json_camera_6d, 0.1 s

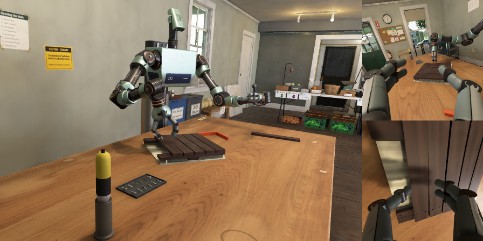R -66 70 1199, 22 93 29, 90 -31 30, 46, tips 0 -31 144, 12 32 146, -12 33 146. L 352 -128 1429, -72 6 -69, -69 8 72, 66, tips 0 42 145, 12 -41 147, -12 -40 146. Base. Camera 1168, 5 -98 -21
{"right": {"position": [-0.066, 0.070, 1.199], "rotation": [-0.372, -0.198, 0.907, 0.902, -0.307, 0.304], "gripper": 0.046, "thumb": [0.000, -0.031, 0.144], "index": [0.012, 0.032, 0.146], "middle": [-0.012, 0.033, 0.146]}, "left": {"position": [0.352, -0.128, 1.429], "rotation": [-0.095, -0.995, 0.018, -0.690, 0.078, 0.719], "gripper": 0.066, "thumb": [0.000, 0.042, 0.145], "index": [0.012, -0.041, 0.147], "middle": [-0.012, -0.040, 0.146]}, "base": [0.000, 0.000, 0.000]}

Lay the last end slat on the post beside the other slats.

{"right": {"position": [-0.065, 0.059, 1.196], "rotation": [-0.373, -0.200, 0.906, 0.902, -0.307, 0.303], "gripper": 0.049, "thumb": [0.000, -0.033, 0.145], "index": [0.012, 0.033, 0.146], "middle": [-0.012, 0.033, 0.147]}, "left": {"position": [0.352, -0.128, 1.429], "rotation": [-0.094, -0.995, 0.017, -0.691, 0.078, 0.719], "gripper": 0.066, "thumb": [0.000, 0.042, 0.145], "index": [0.012, -0.041, 0.147], "middle": [-0.012, -0.040, 0.146]}, "base": [0.000, 0.000, 0.000]}
